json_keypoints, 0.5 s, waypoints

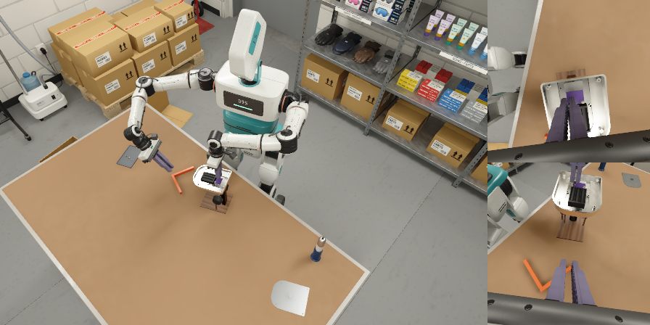R 463 -261 194, -7 57 -82, 99 11 0, 12. L 421 -9 221, 0 0 -100, 100 8 0, 5. Base. Camera 1301 498 1615, -56 -24 -79, -39 92 0
{"right": {"points": [470.7, -329.1, 292.3, 447.0, -262.4, 194.1, 478.4, -258.8, 194.0]}, "left": {"points": [421.0, -8.9, 340.8, 433.5, -8.3, 220.8, 408.7, -10.2, 220.8]}, "base": [0.0, 0.0, 0.000]}

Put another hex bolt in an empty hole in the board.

{"right": {"points": [470.8, -329.0, 292.4, 447.0, -262.4, 194.2, 478.4, -258.8, 194.1]}, "left": {"points": [420.7, -8.1, 336.6, 430.9, -7.6, 216.6, 410.9, -9.2, 216.6]}, "base": [0.0, 0.1, 0.000]}
